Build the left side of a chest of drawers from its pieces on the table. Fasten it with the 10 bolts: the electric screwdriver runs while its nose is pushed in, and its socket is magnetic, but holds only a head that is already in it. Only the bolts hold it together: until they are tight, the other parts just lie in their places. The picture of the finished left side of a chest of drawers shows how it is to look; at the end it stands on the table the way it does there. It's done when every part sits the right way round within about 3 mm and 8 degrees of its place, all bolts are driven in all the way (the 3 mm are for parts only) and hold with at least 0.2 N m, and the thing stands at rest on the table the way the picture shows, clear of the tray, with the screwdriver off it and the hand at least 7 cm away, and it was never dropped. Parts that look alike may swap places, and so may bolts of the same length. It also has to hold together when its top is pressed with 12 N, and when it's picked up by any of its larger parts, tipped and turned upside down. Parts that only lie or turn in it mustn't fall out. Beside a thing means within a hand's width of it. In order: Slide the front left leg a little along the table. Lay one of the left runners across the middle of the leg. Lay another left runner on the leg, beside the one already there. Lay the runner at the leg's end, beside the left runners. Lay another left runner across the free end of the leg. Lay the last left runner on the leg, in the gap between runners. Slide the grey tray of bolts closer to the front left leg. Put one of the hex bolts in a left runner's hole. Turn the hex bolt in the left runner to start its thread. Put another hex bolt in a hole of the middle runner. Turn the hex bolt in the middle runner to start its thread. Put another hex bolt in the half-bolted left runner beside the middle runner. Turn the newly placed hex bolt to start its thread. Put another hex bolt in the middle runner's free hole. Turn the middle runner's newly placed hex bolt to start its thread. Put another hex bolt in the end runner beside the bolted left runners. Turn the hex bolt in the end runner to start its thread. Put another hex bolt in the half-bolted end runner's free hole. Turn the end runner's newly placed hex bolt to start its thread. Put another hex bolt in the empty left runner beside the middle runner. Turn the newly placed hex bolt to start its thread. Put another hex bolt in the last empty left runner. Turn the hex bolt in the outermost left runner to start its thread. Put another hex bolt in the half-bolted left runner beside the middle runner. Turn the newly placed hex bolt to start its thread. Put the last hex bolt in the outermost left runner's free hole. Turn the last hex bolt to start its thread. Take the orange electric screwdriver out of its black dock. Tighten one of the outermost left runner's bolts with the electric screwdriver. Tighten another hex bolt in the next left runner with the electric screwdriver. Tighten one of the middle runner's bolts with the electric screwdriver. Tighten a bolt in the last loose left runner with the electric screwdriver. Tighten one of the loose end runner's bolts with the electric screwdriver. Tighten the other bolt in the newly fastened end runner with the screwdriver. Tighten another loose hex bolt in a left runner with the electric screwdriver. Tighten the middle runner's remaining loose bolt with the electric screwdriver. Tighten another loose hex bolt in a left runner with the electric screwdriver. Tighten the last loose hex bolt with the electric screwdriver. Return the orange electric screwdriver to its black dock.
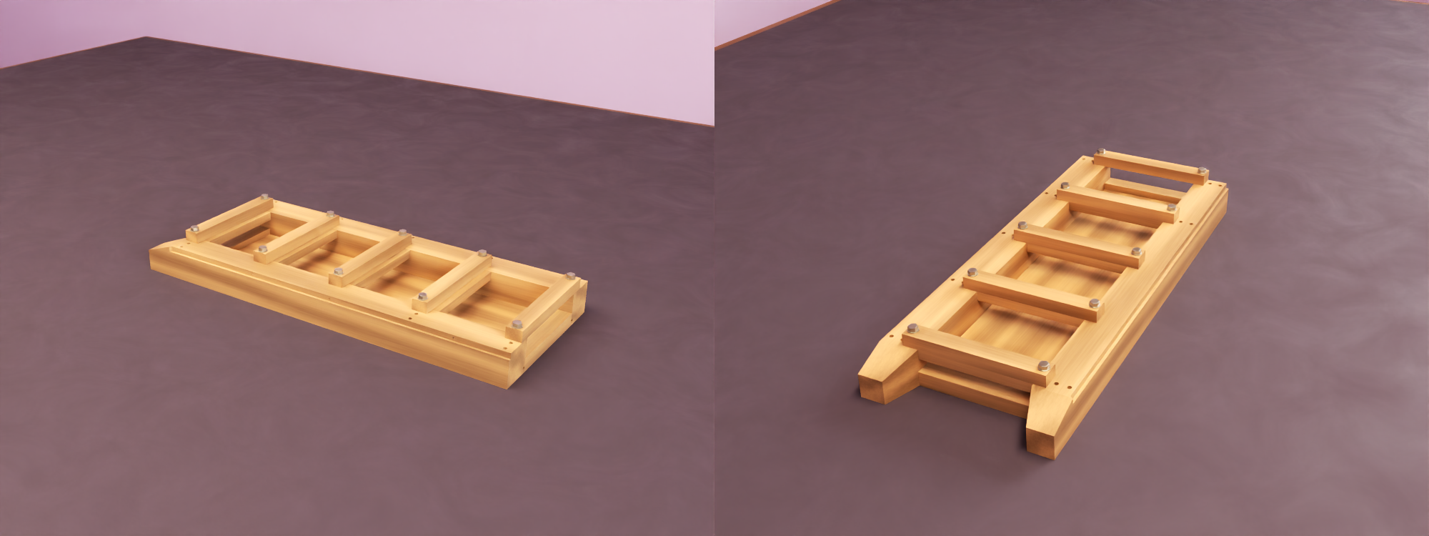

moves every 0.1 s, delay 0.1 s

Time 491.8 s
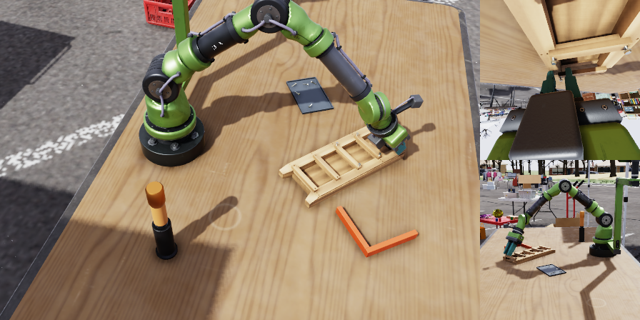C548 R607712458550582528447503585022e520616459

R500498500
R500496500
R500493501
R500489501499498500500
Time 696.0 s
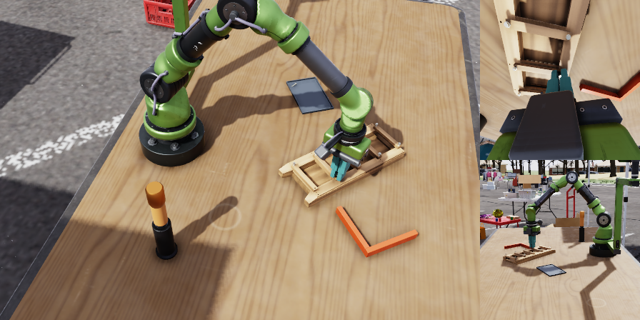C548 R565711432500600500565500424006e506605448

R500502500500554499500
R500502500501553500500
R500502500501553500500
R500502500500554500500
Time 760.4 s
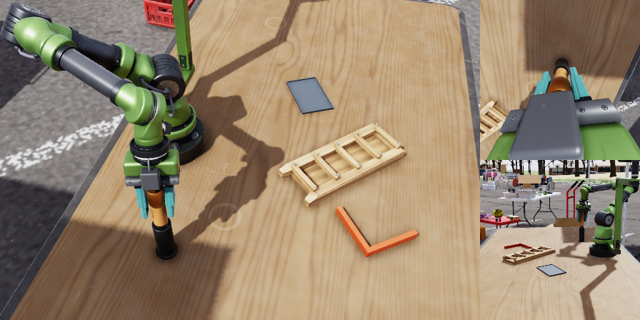C548 R466683384501597474400500495039e404619446

R500500500500500500490
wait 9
Re534456528
hold
hold
hold
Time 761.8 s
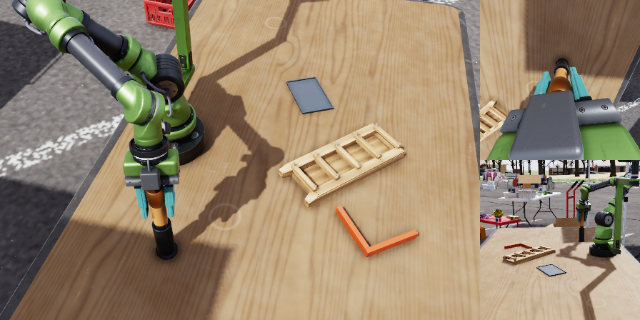C548 R466683384502597474400500494039e412608452

R500500500500500500500
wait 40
R500498500
R500495500
R500486500
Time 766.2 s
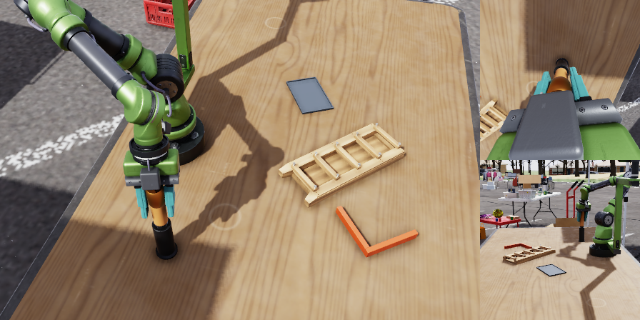C548 R466682384502597474400500494039e412608453

R500476499
R500468499
R500462499
R502460500e504495507
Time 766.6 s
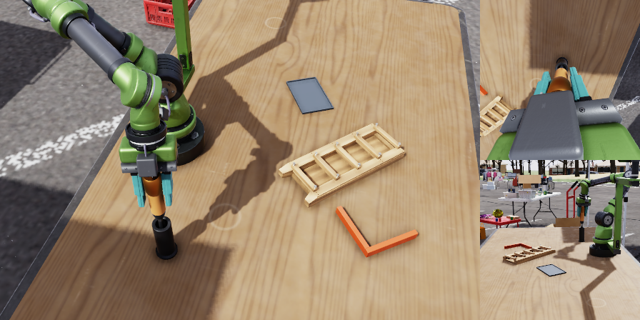C548 R466669384502597474400500494039e414605457

R504462499500499500500
R515471500500495500500
R527481502501491501500
R539493504501487501500
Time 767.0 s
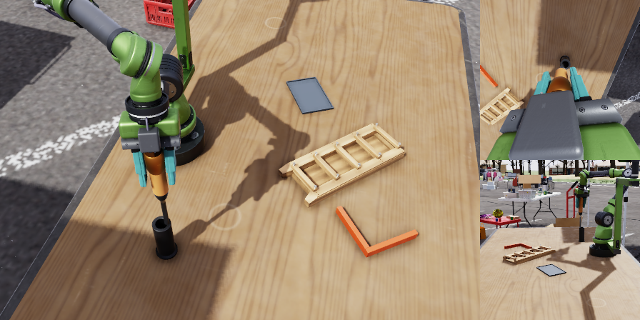C548 R472657384503597475401500487039e418602456

R547501504501485500500e517495477
R550506507501484500500
R551506510501483500500
R550507513501482500500e522497478
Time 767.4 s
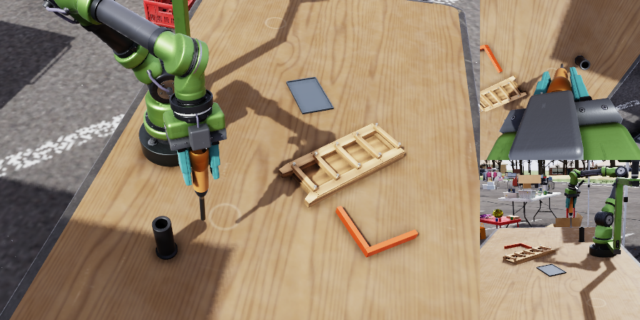C548 R494658387508597479407500464039e427600446

R549508517501482500500
R546508522501483500500
R543507526500483499500
R541507531500483499500e523491501
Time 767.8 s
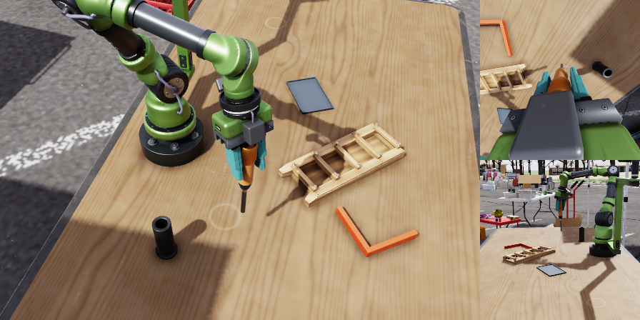C548 R514662395513598482419500441039e437598439

R539508536500483499500e529486514
R535508540500482499500e527485522
R529508543500482499500e521488524
R525507545500483498500e516490524
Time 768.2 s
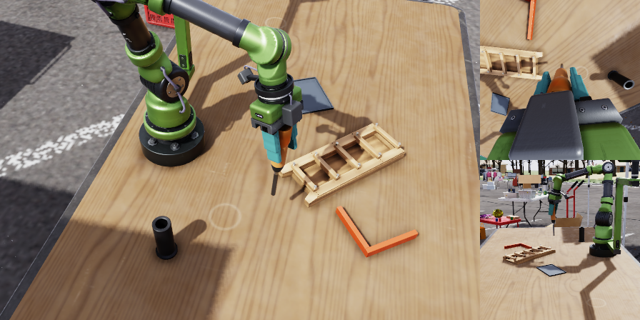C548 R530666412518597486438500422039e448592447

R523507547500483498500e514492523
R520507548499483499500
R517506548499484499500
R513507540500487498500e505498508
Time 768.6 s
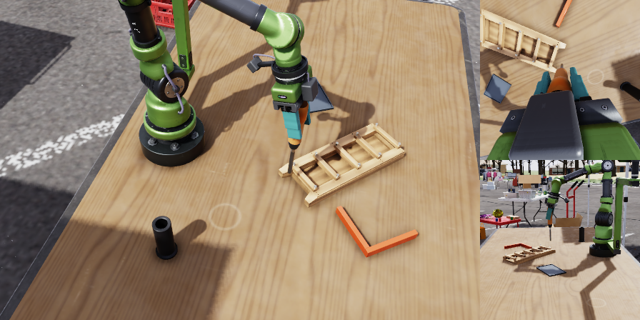C548 R539669433523597490459500409039e453590453

R509508528500490499500
R504507515
R501505507500498500500
hold
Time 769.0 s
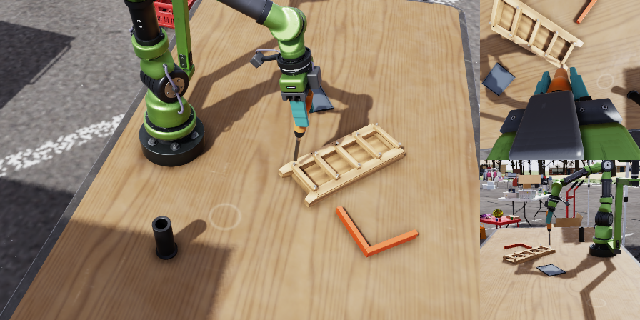C548 R542672441524597492468500405039e455589456

R500500499
hold
hold
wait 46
R499501500
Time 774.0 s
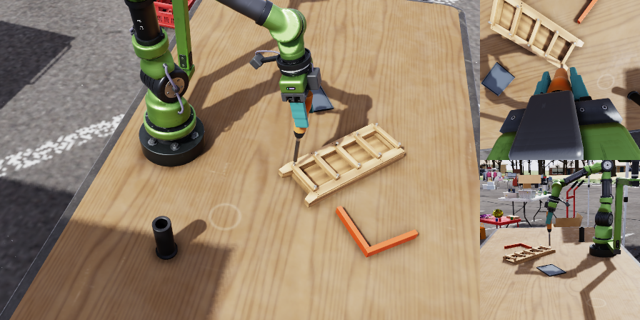C548 R542672441525597492468500405039e455589456

R499503500
R499503500
R499503500
R499503501
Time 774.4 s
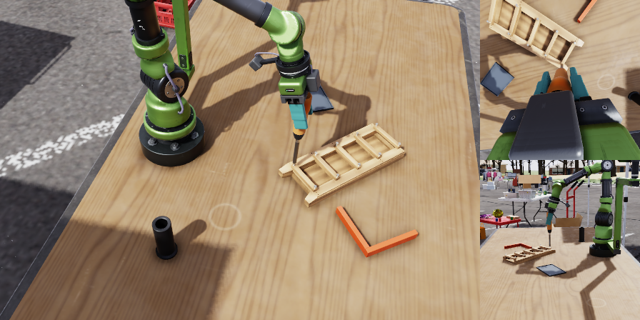C548 R541674441525597492468500405039e456589456

R500503501
R500504500
R500505500
R500505500
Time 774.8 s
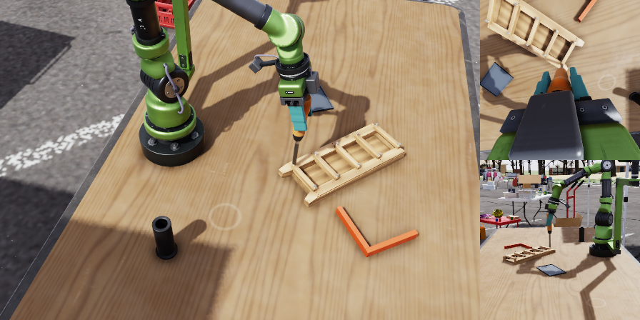C548 R541675441525597492468500405039e456589457

R500504500
R499504500
hold
R500504500
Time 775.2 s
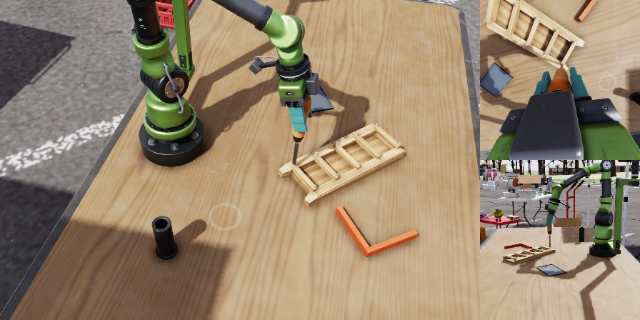C548 R541676441525597492468500405039e457589457

R500505500
hold
hold
hold
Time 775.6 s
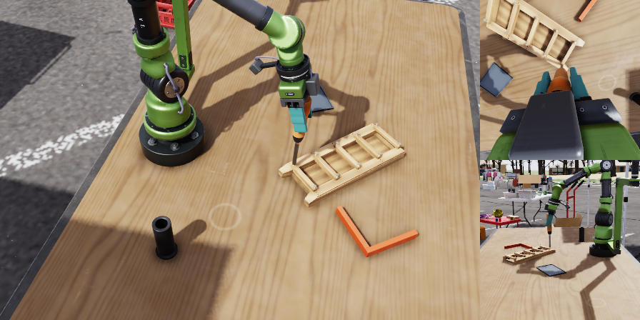C548 R541676441524597492468500405039e457589457

R499505500
hold
hold
hold
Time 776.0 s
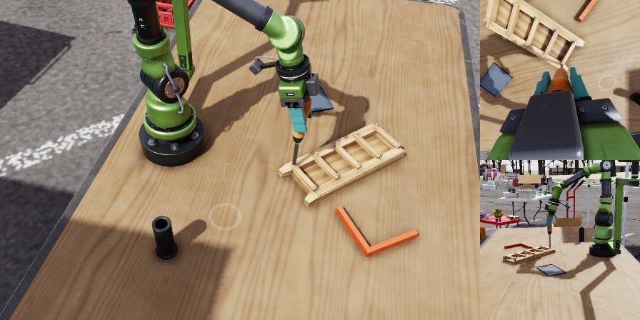C548 R541676441524597492468500405039e457589457

hold
hold
R499505500
hold
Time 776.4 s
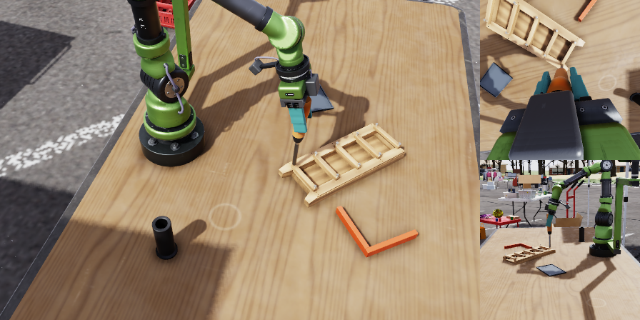C548 R541676441524597492468500405039e457589457

hold
hold
R499505500
hold
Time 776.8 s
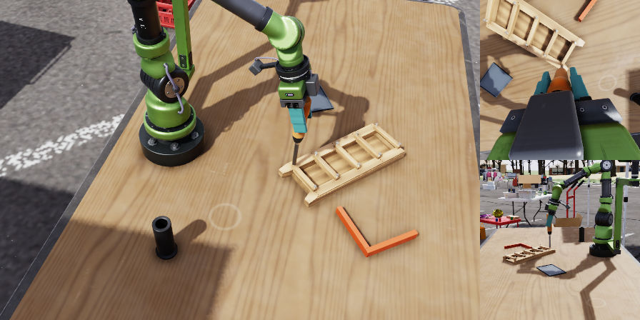C548 R541676441525597492469500405039e457589457

hold
hold
R500505500
hold
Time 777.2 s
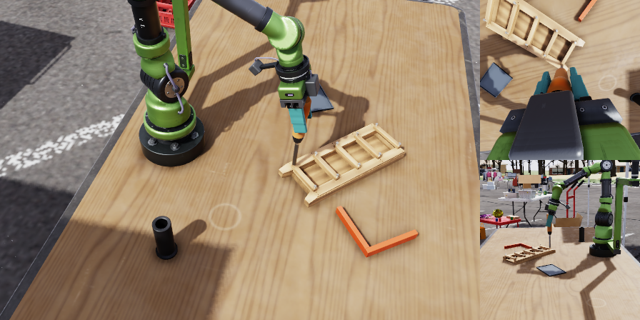C548 R541677441524597492468500405039e457589457

R499505500
hold
hold
hold
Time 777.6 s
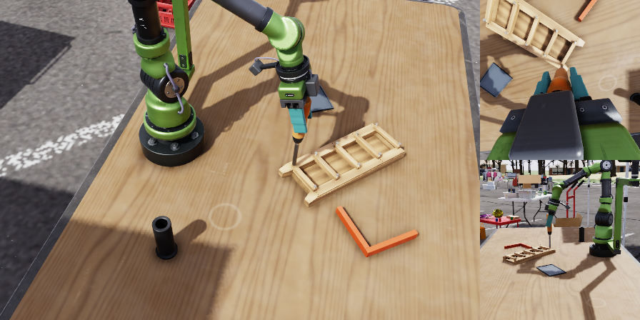C548 R541677441524597492468500405039e457589457

hold
R499505500
hold
hold
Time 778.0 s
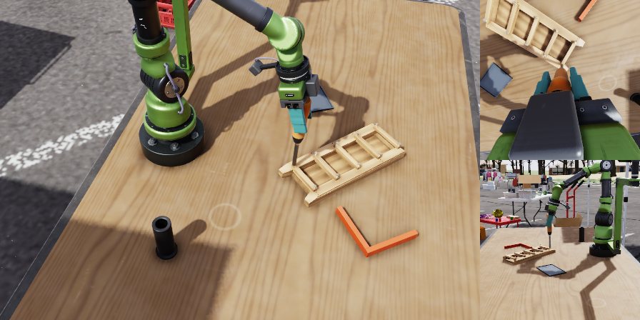C548 R541677441524597492468500405039e457589457

R499505500
hold
hold
R499505500
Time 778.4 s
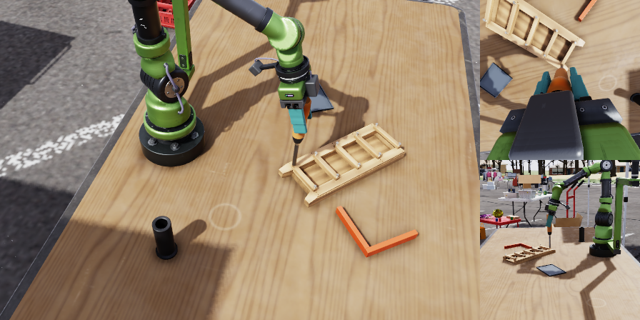C548 R541677441525597492468500405039e457589457

hold
hold
R499506500
hold
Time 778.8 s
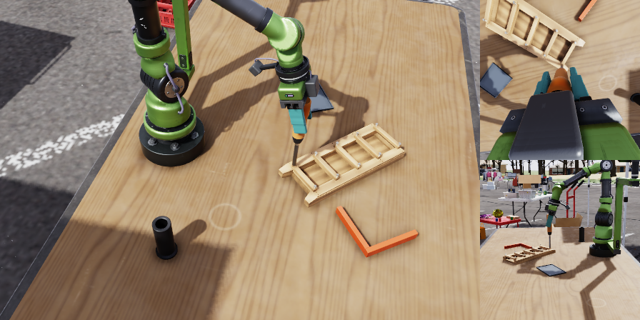C548 R541677441525597492468500405039e458589457

R499505500
hold
hold
hold
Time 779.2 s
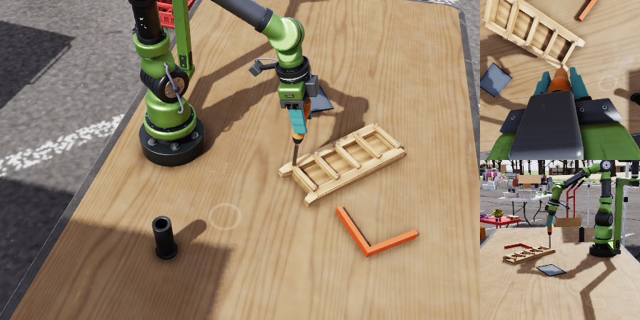C548 R541677441525597492468500405039e458589458

hold
R499505500
hold
hold
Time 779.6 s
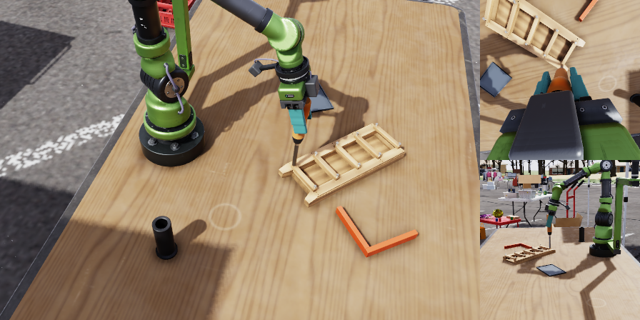C548 R541677441525597492469500405039e457589457

hold
hold
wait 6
Re511497533
hold
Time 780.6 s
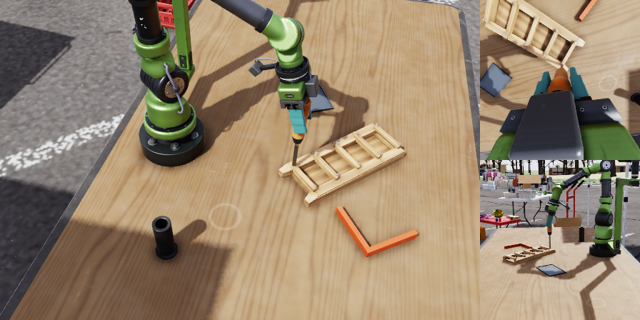C548 R541677441525597492469500405039e458589458

R500507500500500500500
hold
hold
hold
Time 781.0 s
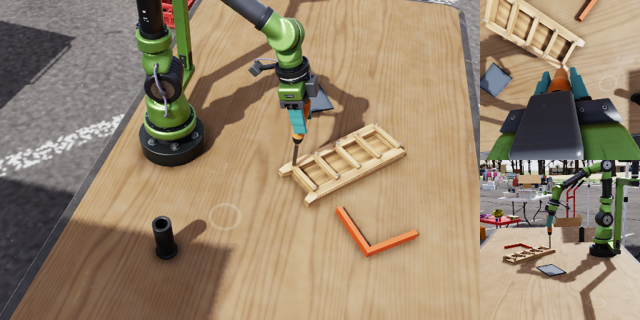C548 R541677441525597492468500405039e460588466

R500504501
R502503502499500502500
R505502504497500505500
R509502506495500508500
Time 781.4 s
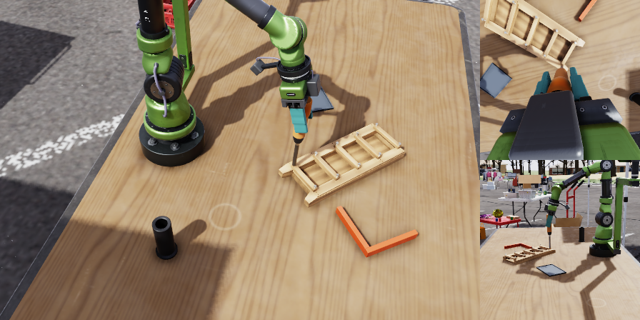C548 R543677442521597490469497405039e462588466

R513503509493500511500
R516505511491500513500
R519508512491500514500
R519509512491500515500
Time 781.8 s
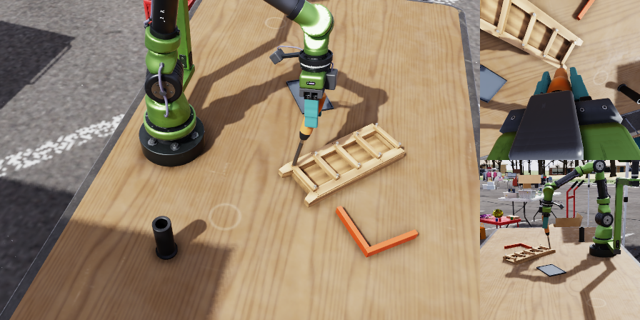C548 R549678446501597478471479407039e478590468

R517509512491499513500
R513508510493499510500
R510503507496500506500
R507497504
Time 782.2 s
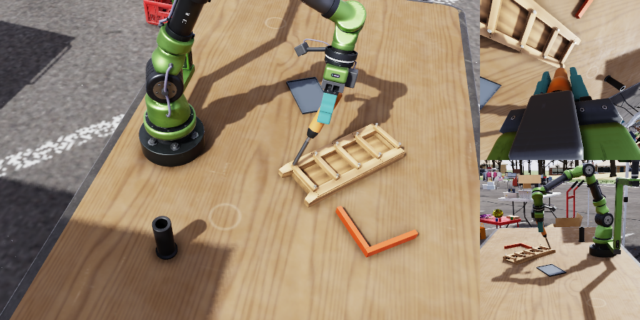C548 R555680450484593467476464410039e493595471

R504488502503498496500
R501482501507497491500
R499482500511495486500
R499485500514494482500
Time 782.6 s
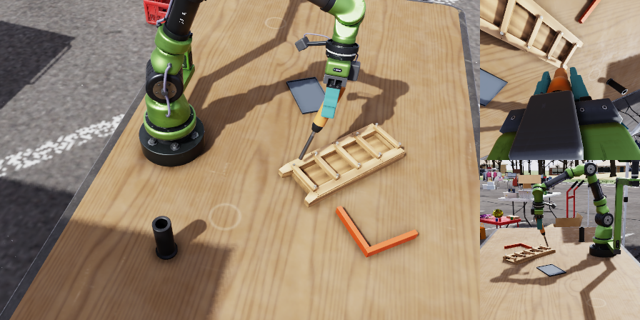C548 R556674450498597476476476406039e484592469

R499490500514494481500
R499495499512494483500
R499498499508496489500
R499499499504498494500
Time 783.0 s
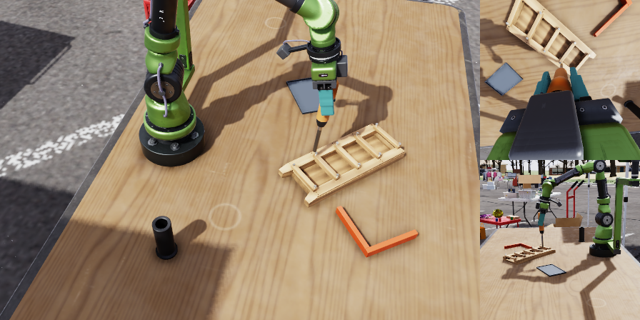C548 R556672450523597494481499402039e471589467

hold
hold
hold
hold
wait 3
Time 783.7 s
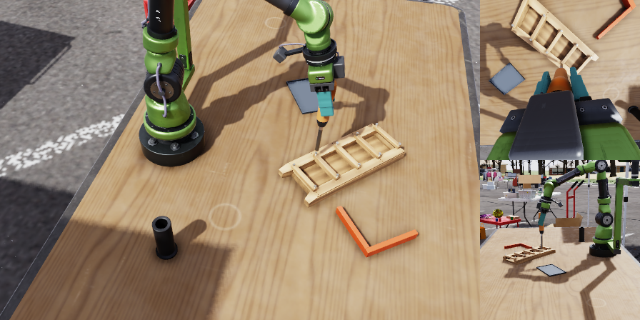C548 R556672450525597495482500402039e470589466

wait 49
R500502500
R499504500
R499504499
R500503499
R500503500
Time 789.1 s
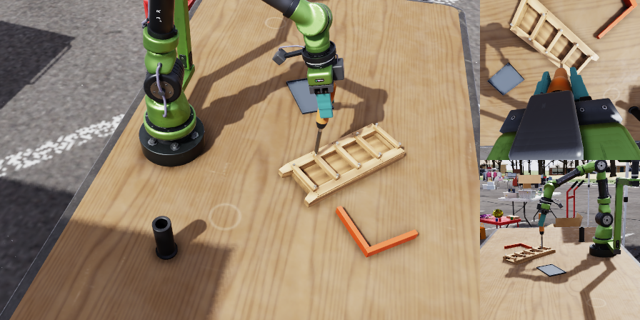C548 R556674450525597495482500402039e470589466

R500503501
R500504501
R500505500
R500505500501500500500
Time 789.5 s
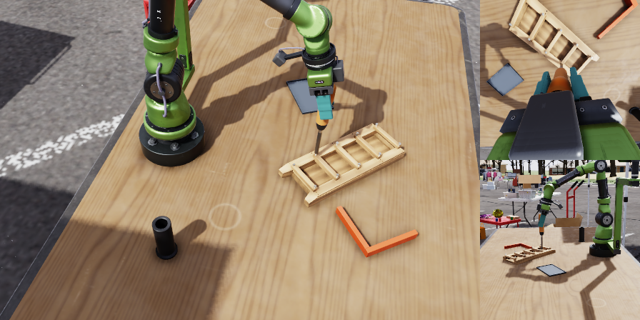C548 R556675450525597495482500402039e471589466

R500505500
R499505500
R500505501
R500505501
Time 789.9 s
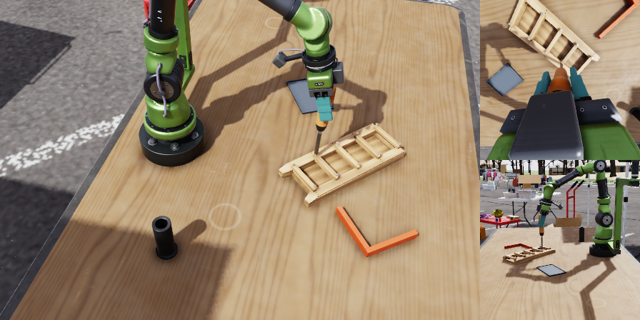C548 R556676450525597496482500402039e471589466

R500505501
hold
R499505501
R499506501
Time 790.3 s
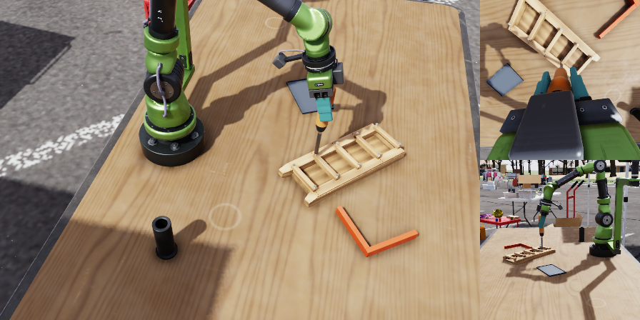C548 R556676450525597495482500402039e471589466

hold
hold
R500506500
hold
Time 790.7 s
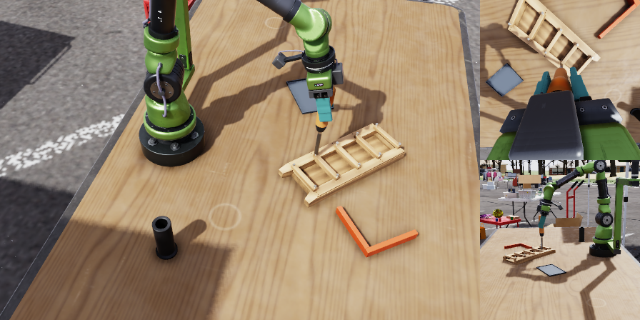C548 R556676450525597495482500402039e471589466

hold
hold
R499506501
hold
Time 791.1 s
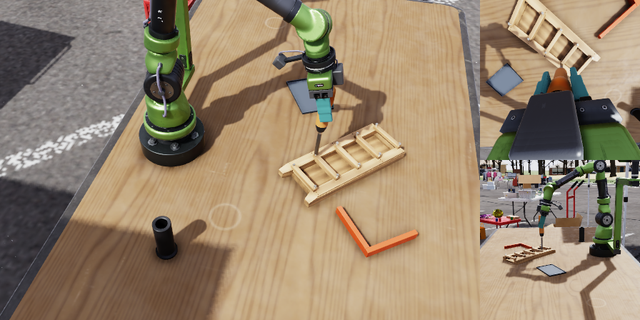C548 R556676450525597496482500402039e471589466

hold
R500506501
hold
R500507501
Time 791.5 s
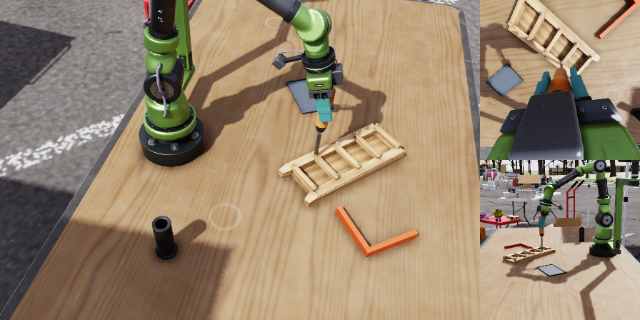C548 R556676450525597496482500402039e472589466

hold
hold
R499506501
hold
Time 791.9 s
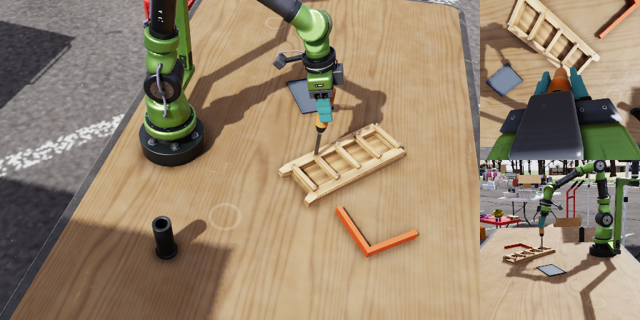C548 R556676450525597495482500402039e472589466

hold
hold
R500507500
hold
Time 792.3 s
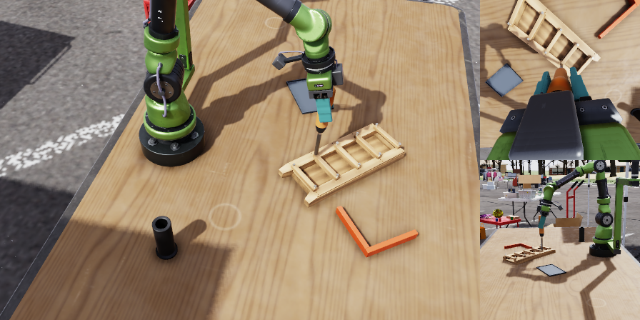C548 R556677450525597495482500402039e472589466

hold
R499506501
hold
hold
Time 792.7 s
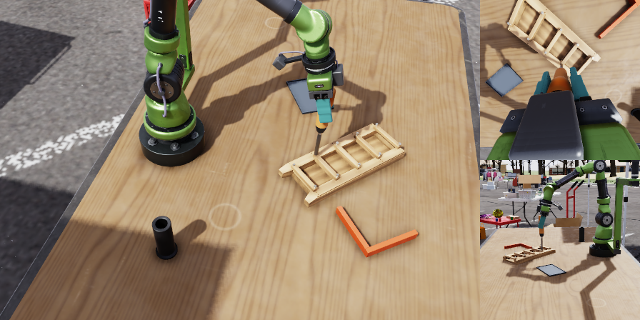C548 R556677450525597496482500402039e472589466

R500507501
hold
hold
R499506501
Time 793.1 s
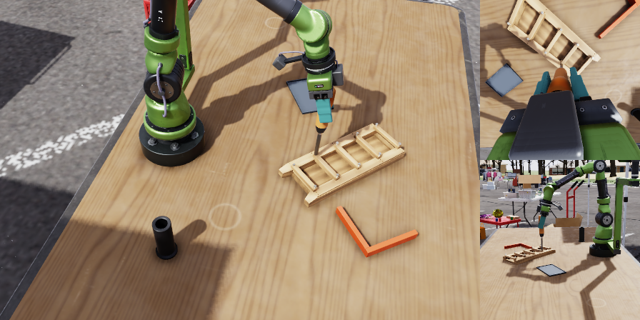C548 R556677450525597496482500402039e472589466

hold
hold
hold
R500507500
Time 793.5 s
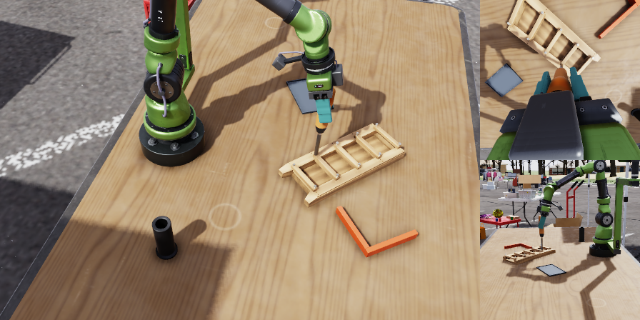C548 R556677450525597495482500402039e472589466

hold
hold
R499506501
hold
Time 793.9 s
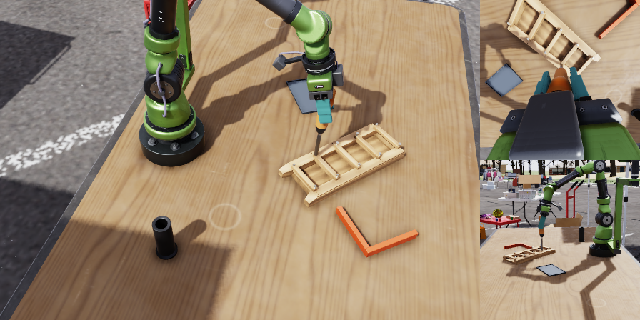C548 R556677450525597496482500402039e472589466

hold
hold
R500507501
hold
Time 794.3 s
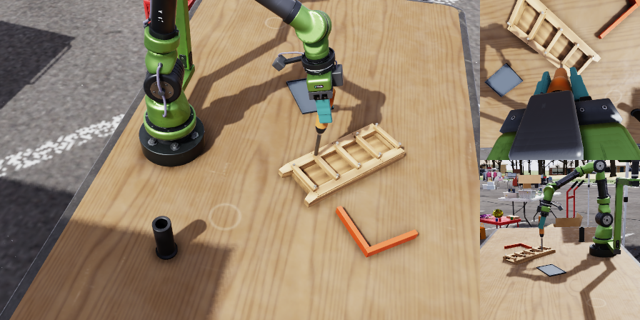C548 R556677450525597496483500402039e472589466

hold
R499506501
hold
hold
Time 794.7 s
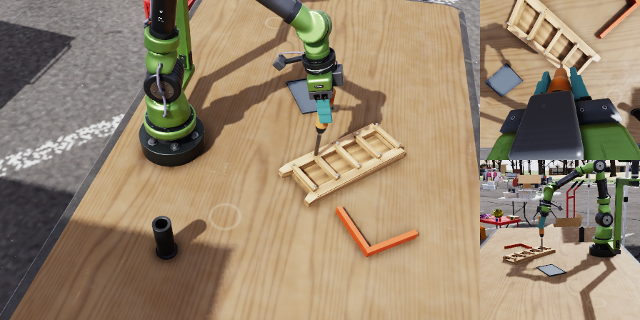C548 R556677450525597495482500402039e472589466

hold
hold
hold
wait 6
R500505501500500501500
